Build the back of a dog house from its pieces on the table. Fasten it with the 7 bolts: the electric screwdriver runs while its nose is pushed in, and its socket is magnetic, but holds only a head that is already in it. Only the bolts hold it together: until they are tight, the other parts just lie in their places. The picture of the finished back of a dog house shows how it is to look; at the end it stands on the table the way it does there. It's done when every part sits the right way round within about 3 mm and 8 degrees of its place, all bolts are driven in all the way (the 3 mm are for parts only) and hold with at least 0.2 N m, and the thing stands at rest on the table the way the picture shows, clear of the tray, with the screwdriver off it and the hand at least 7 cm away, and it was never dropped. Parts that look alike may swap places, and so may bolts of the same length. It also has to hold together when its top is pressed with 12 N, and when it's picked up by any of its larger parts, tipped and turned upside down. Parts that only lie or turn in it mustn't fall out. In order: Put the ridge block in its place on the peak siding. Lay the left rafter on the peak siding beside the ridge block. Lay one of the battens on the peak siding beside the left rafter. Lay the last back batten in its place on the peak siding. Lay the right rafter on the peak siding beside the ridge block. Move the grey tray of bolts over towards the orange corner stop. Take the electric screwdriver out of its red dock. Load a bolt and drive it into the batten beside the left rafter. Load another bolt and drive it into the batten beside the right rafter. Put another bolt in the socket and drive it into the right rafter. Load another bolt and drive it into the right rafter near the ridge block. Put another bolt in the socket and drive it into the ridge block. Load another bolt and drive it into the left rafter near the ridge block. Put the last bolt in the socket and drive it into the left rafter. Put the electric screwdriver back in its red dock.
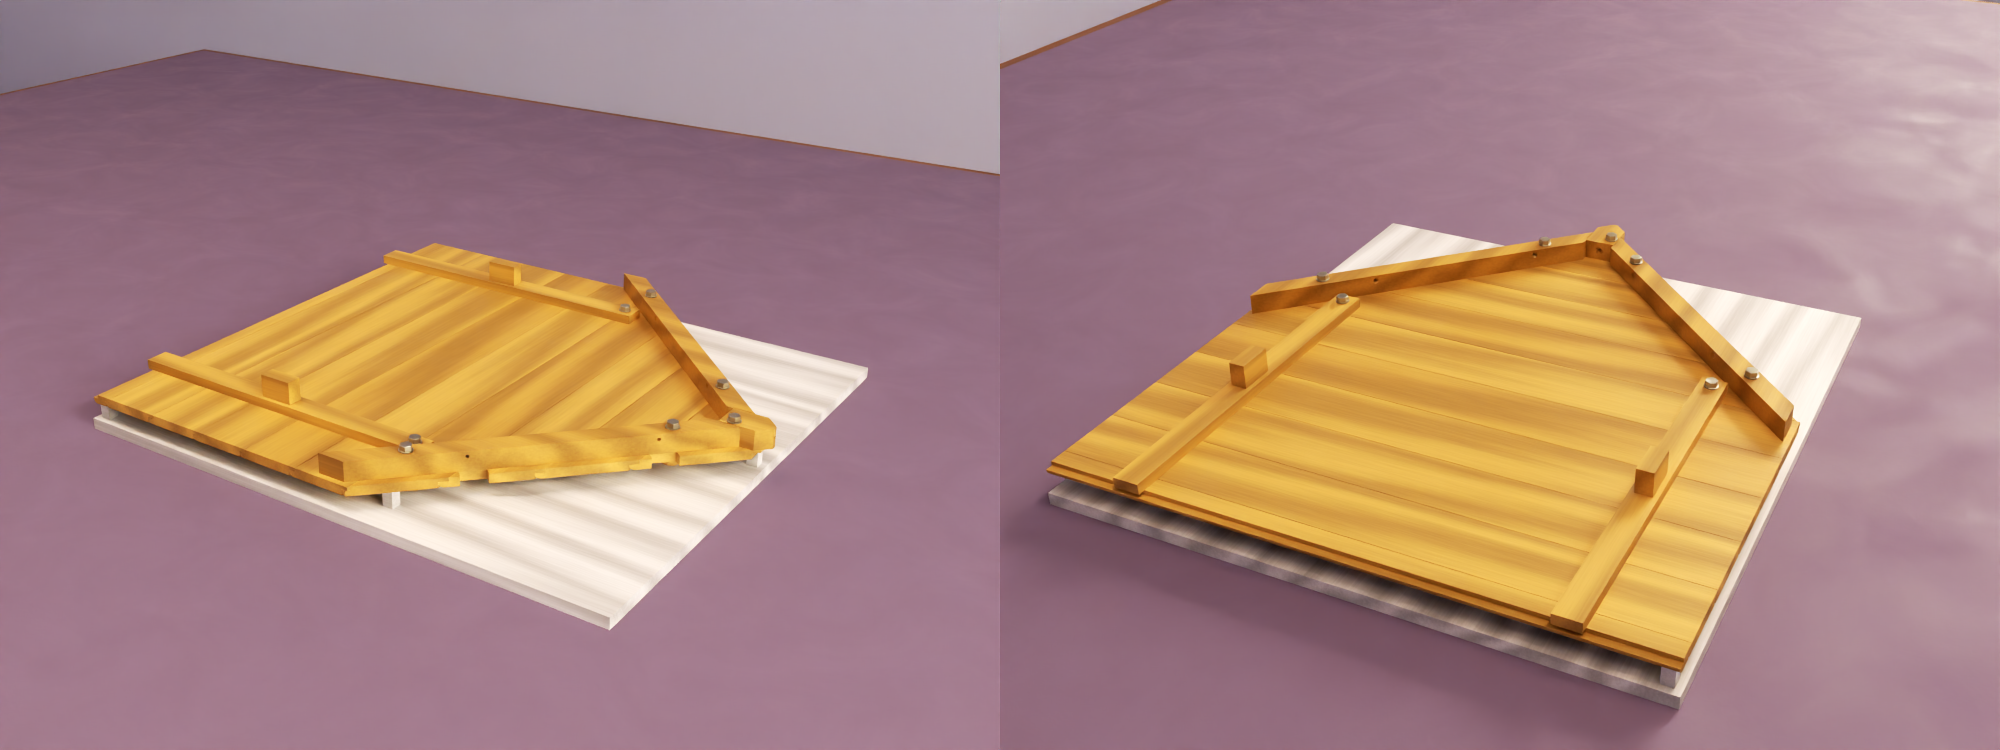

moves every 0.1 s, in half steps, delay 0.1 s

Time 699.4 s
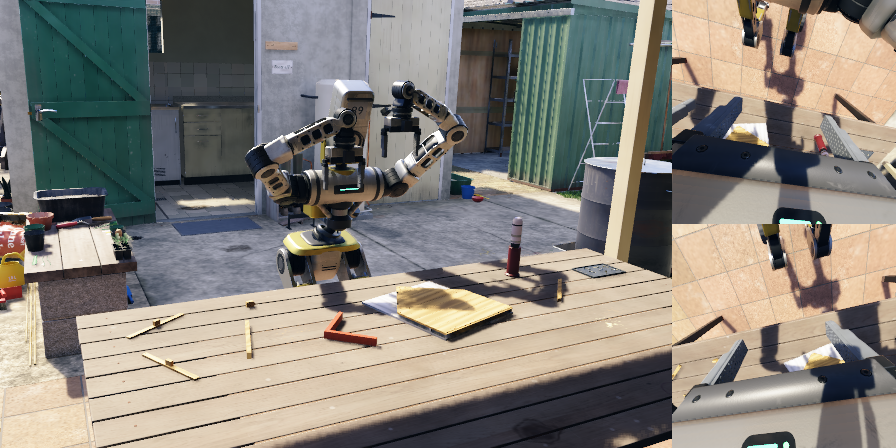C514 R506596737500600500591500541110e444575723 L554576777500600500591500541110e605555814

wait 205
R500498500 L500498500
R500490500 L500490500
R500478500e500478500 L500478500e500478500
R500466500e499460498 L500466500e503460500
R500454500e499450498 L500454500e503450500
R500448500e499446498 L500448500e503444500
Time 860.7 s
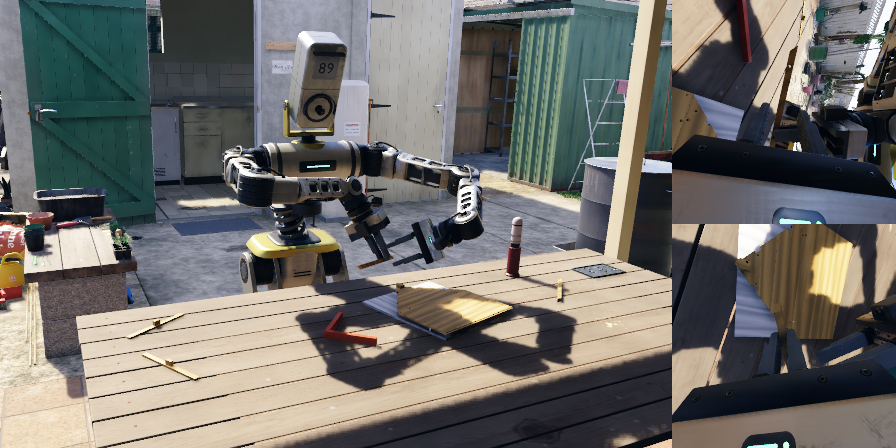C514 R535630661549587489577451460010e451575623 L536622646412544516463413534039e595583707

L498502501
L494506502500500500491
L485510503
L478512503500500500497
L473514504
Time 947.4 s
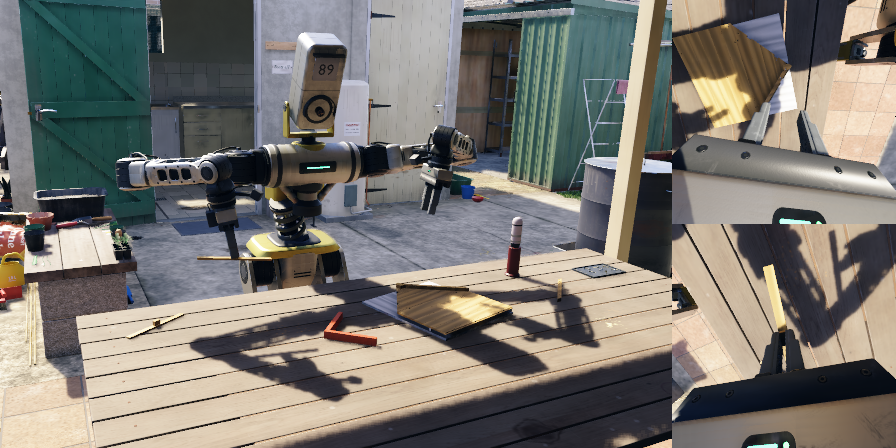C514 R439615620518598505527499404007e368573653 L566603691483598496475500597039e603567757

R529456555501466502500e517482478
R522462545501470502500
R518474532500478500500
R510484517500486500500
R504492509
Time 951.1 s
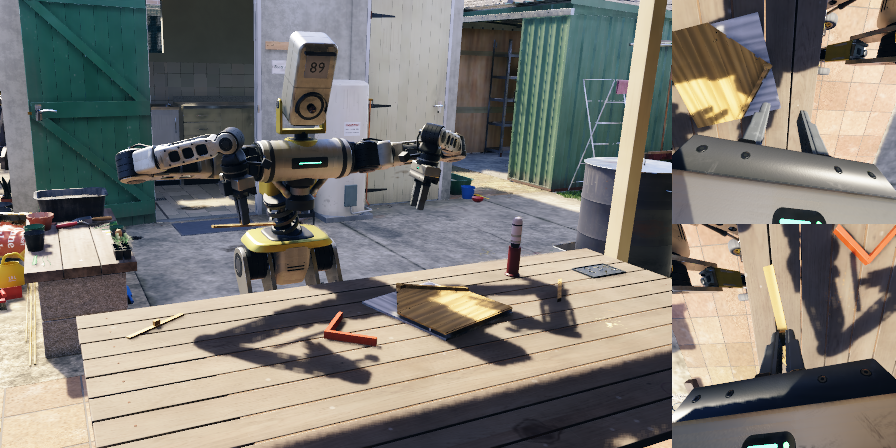C514 R439603651515598510556500417007e364569664 L559603706483598496475500597039e595567773

B439500499
B442500499
B448500500
B457500500
B467500500
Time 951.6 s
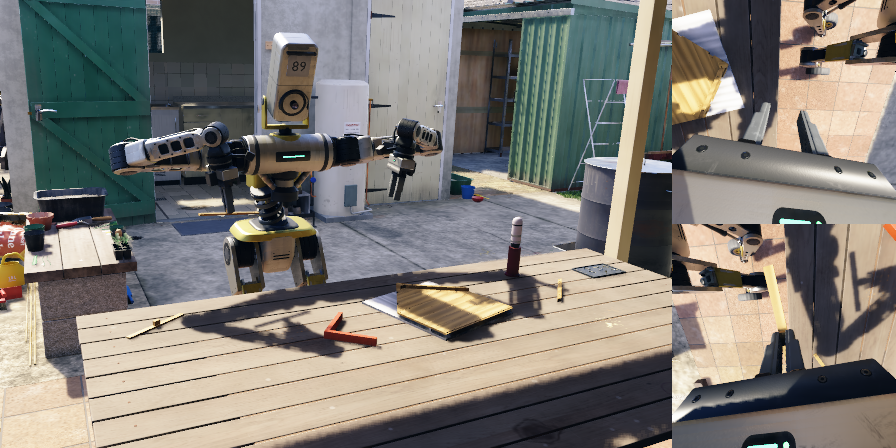C514 R425603680515598509556500417007e350569693 L545603736483598496475500597039e581567802

B479500500
hold
R504502495501498502500 L502502499 B500500504
R508502494 L505502504500498500500 B503500511
R515500497500496500500 L506500515500496500500 B503500520
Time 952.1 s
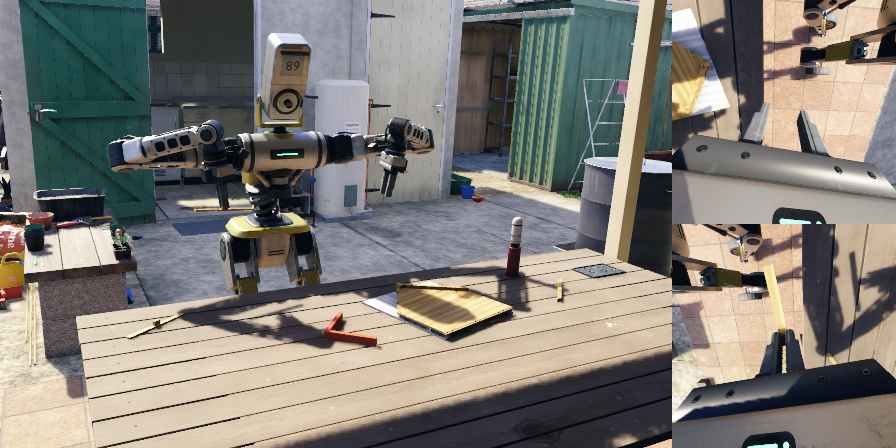C514 R421603689514598510556500417007e347569702 L541603745483598496475500597039e577567812

R522498497500494500500 L508500521500494500500 B502500529
R525500494500492500500 L509500523500494500500 B503500536
R524500495500492500500 L507500524500494500500 B504500543
R522500497500494500500 L506500523500492500500 B505501550
R522500497500494500500 L505500521500492500500 B506501557
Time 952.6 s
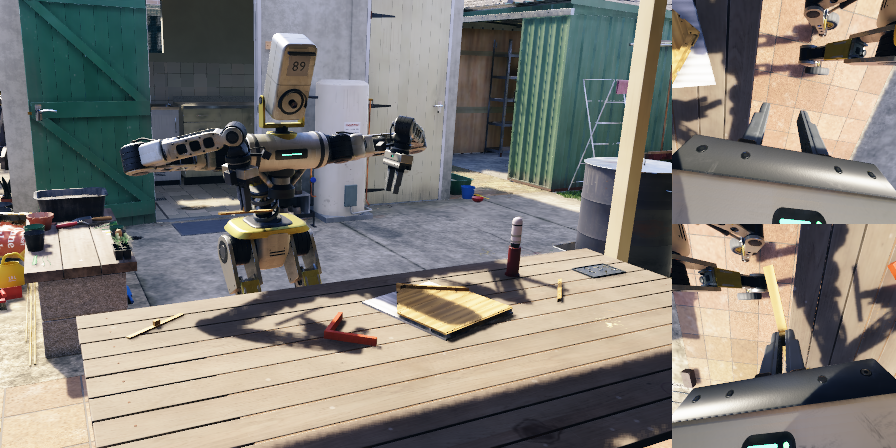C514 R439603684512598513570500429007e364569684 L547603760484598493459500591039e572569832

R522500499499494498500 L505500521500494500500 B506500563
R519500499499494498500 L503500518500496500500 B507500567
R516500501500496500500 L499500516500496500500 B508500571
R514500502500496500500 L500500514500496500500 B508501575
R512500504500496500500 L499500513500496500500 B508501578
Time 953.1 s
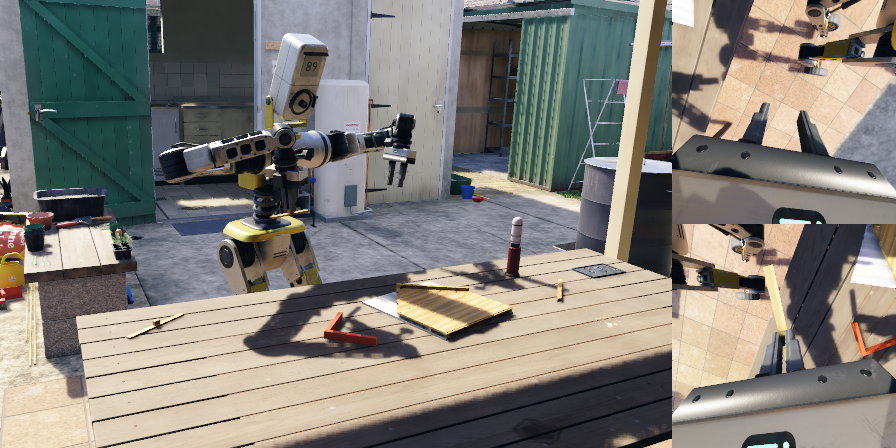C514 R472603682508598515588500453007e399568660 L552603787487598488433500574039e554571862

R511498505 L498500511 B508501579
R507500503500498500500 L497500507503498500500 B508500580
R503500500 L498500504 B509500581
L498500501500500500500 B509501580
B508501578
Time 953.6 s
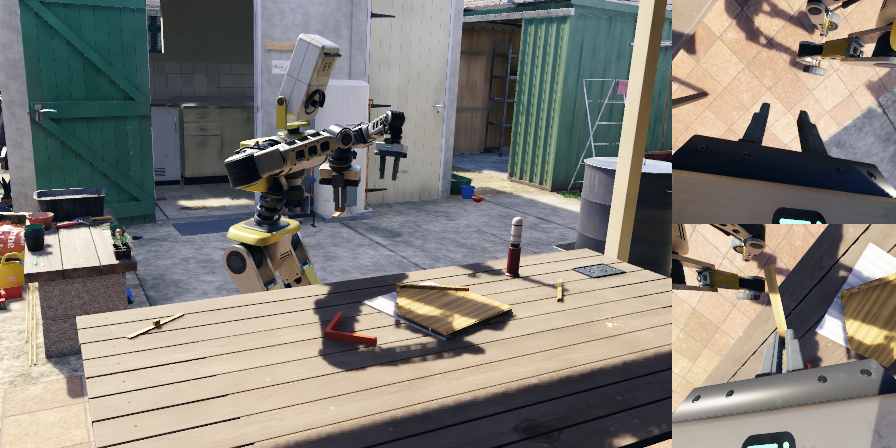C514 R507603691502598517599500484007e445568647 L548603817492599485412500548039e526572888

R497500500 L502500499 B508501575
R495500496499502498500 L504500495500502500500 B508500572
R494500495 L506500491 B507500568
R493500493500504500500 L506500491500504500500 B506500563
R489500491 L506500491500504500500 B506501557
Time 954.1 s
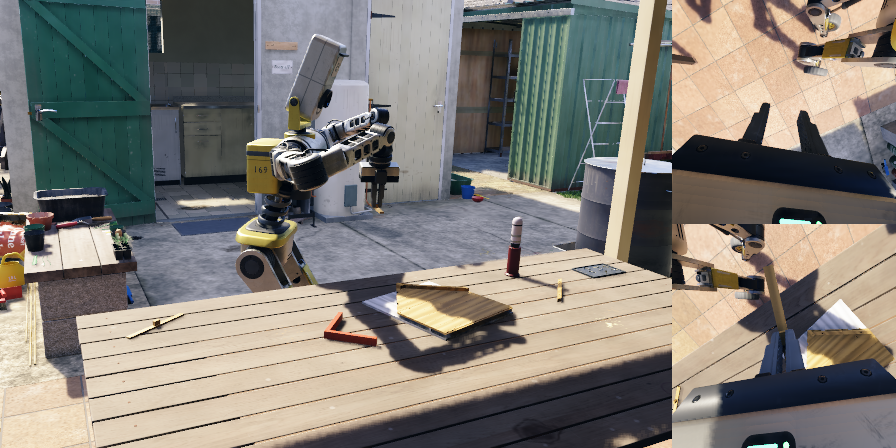C514 R533603707498599517599500512007e485568647 L538603839496598483403500522039e496572901

R489500488500504500500 L509500489500504500500 B506501551
R490500485500506500500 L514500488500504500500 B505500544
R488500484500506500500 L514500485500506500500 B504500537
R486500483500506500500 L516500484500506500500 B503500530
R486500483500506500500 L517500486500506500500 B502500522
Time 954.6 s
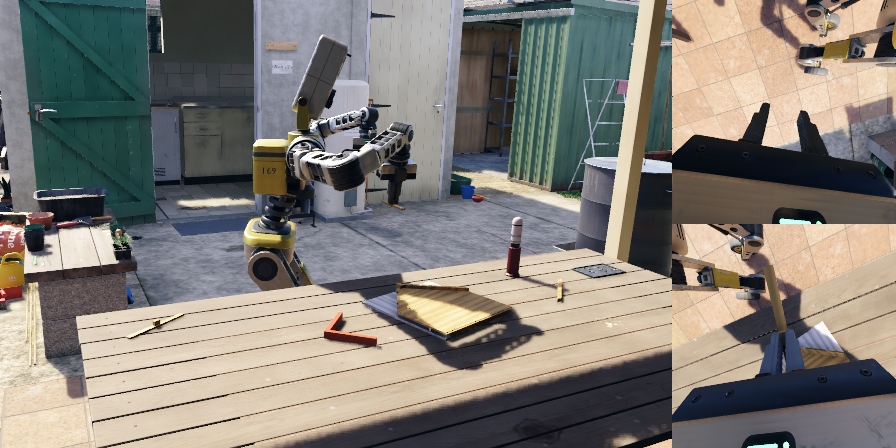C514 R544603718496599517597500526007e507569652 L530603849499598482400500508039e480570906

R486500480500506500500 L517500483500508500500 B501500513
R485500479501508502500 L519500482500508500500
R486500480501508502500 L518500484500506500500
R490500485 L514500488500504500500
R494500492500502500500 L507500493
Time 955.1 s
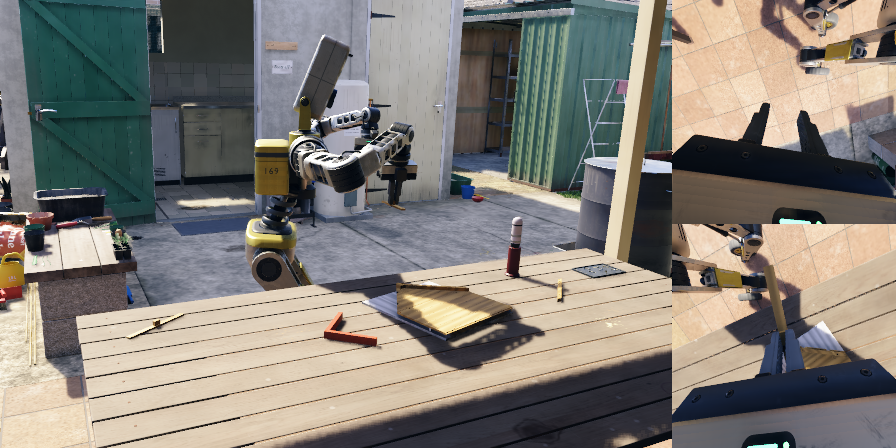C514 R544603716496598517597500524007e505570651 L533603848498598482401500510039e483568905

R498500497 L502500496500502500500
hold
hold
hold
R499500498
hold
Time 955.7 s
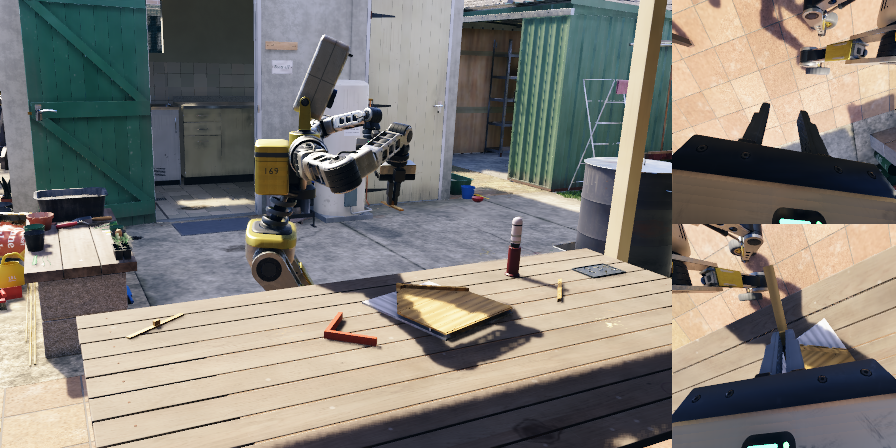C514 R543603715496598517597500523007e504570650 L534603847498598483401500512039e485567905

R500500500
hold
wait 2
B508500500
B521500500
B530500500
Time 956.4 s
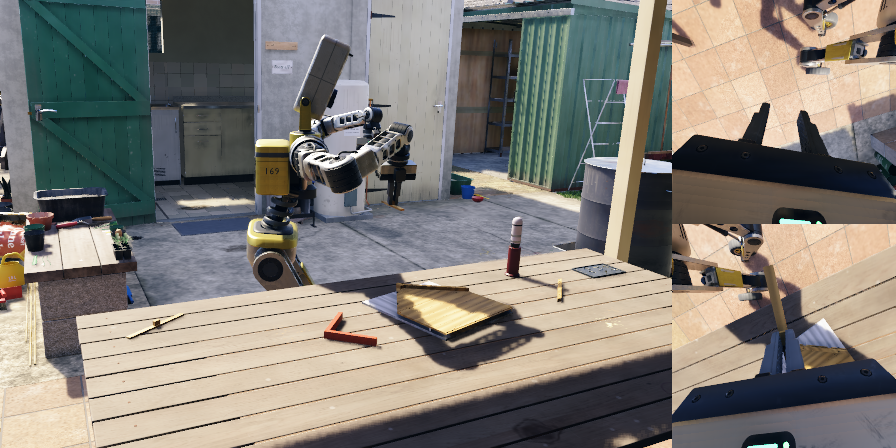C514 R544603715496598517597500523007e505570650 L535602847498598483401500512039e486567905

B528500500
B515500500
L496498498 B504500497
R492498496500502500500 L499498496500502500500 B501500490
R491500487500504500500 L510500490500504500500 B504500481
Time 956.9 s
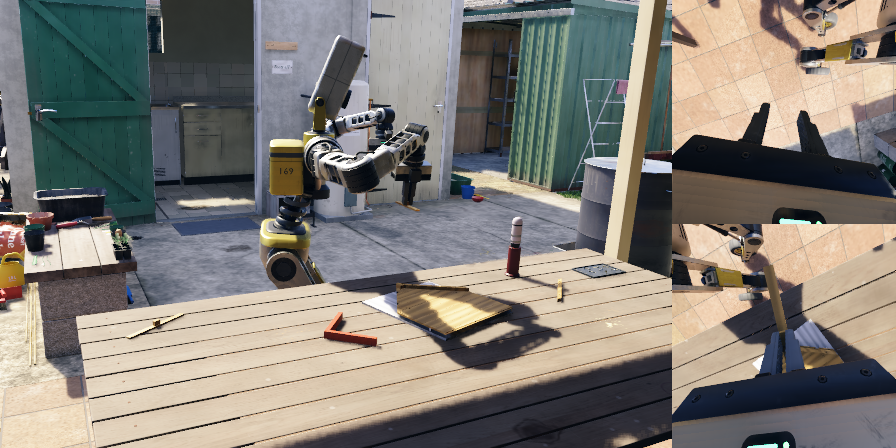C514 R554603715496598517598500522007e515570651 L546603847498598483401500513039e497567906

R488502484500506500500 L518502484500506500500 B508500473
R484500482500508500500 L516500481500508500500 B511500465
R483500483500508500500 L516500481500508500500 B514499458
R484500484500506500500 L515500480500506500500 B516499451
R485500486500506500500 L513500481500506500500 B518499445
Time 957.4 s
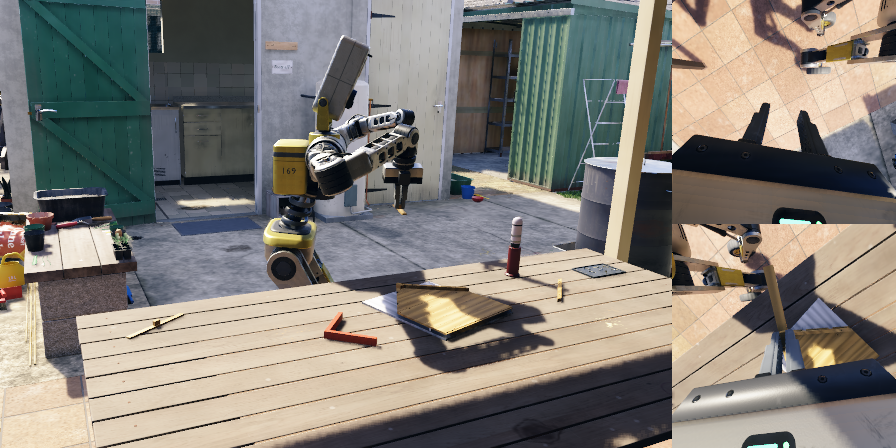C514 R547603702499598518600500503007e498571646 L564603833494598483405500532039e523565900

R485500489500506500500 L511500485500506500500 B520499439
R486500490500504500500 L510500486500504500500 B521499434
R486500490500504500500 L507500485500504500500 B522499430
R487500492500504500500 L505500487499504498500 B524498426
R489500495500504500500 L504500488499504498500 B525498423
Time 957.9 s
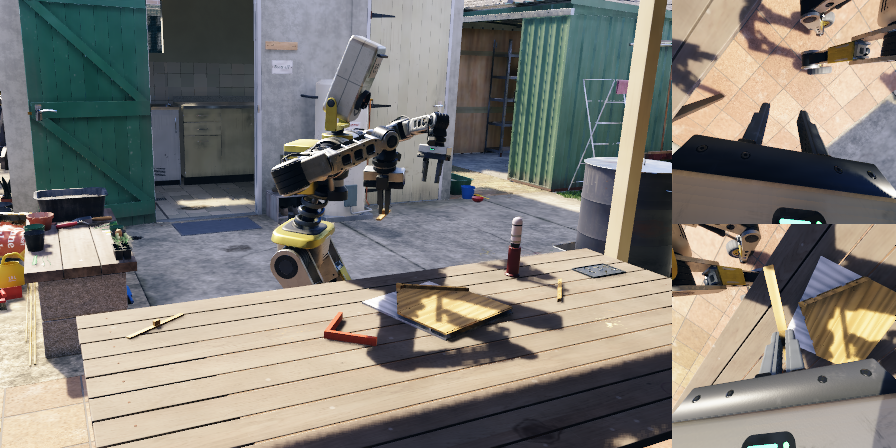C514 R533603683505598517596500473007e470571645 L589603803489598486419499558039e567564881

R490500497501504502500 L504500488500504500500 B525498421
R492500499 L501500492 B525498420
R493500497500502500500 L499500496500502500500 B526498419
L500500497 B526498419
R500500500 B525498421
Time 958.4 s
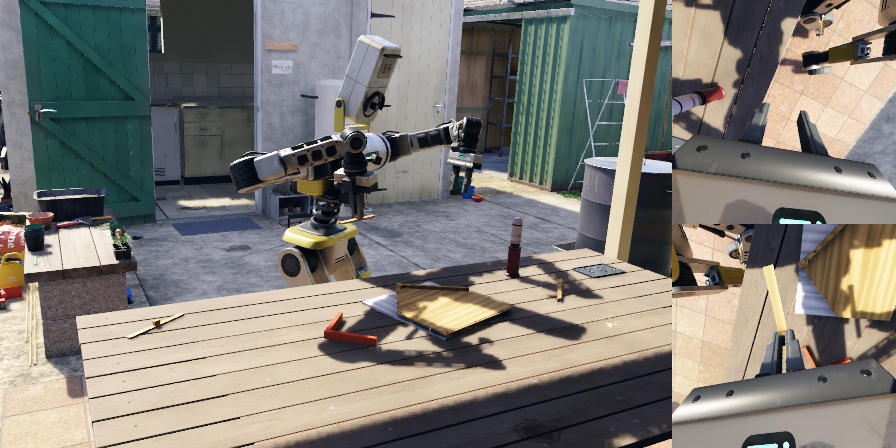C514 R513603669510598515582500442007e442572654 L606603764485598490443500582039e610564844

R501500502 L500500503 B524498423
R504500502500498500500 L499500506500498500500 B524499426
R507500500 L500500507 B523499430
R510500497500496500500 L503500510499498498500 B521499434
R510500497500496500500 L503498510499496498500 B519499439
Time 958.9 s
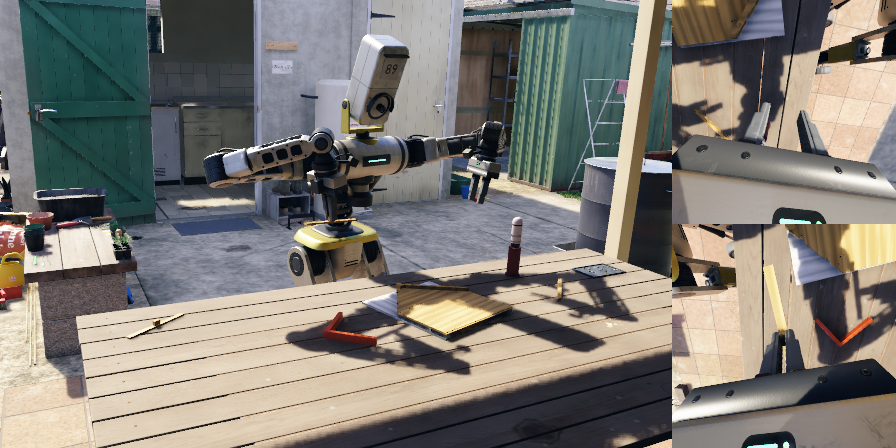C514 R496603661514598512563500422007e422572667 L610603727483598495468499595039e637564802

R510500497500496500500 L504498512500494500500 B517499445
R514500495500496500500 L505500514 B516499451
R517500493500496500500 L506500518500496500500 B514499458
R520500493500494500500 L508500519500494500500 B511500465
R520500493500494500500 L509500520500494500500 B508500473
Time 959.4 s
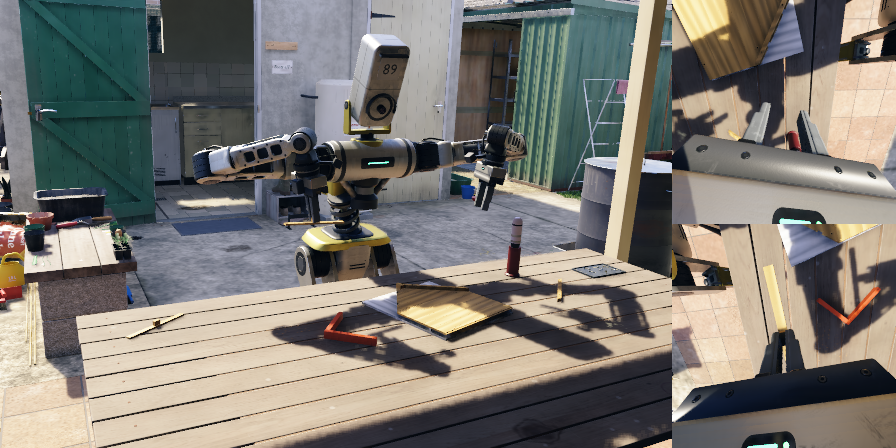C514 R486603657515598510551500414007e413571675 L609603705483598497482500598039e648565772

R520500493498494501500 L511500522500492500500 B506500480
R521500492500492500500 L509500520500492500500 B504500488
R523500491500492500500 L509500520500494500500
R521498492500494500500 L511500522500494500500
R517498496500496500500 L507500517500494500500
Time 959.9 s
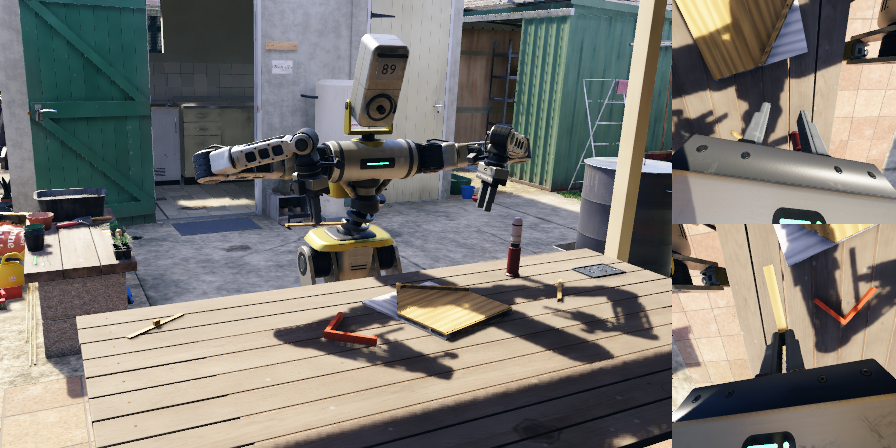C514 R488603655515598510552501415007e414570672 L610603704483598497481500598039e650567768

R510500497 L504500509
hold
hold
R498500501
hold
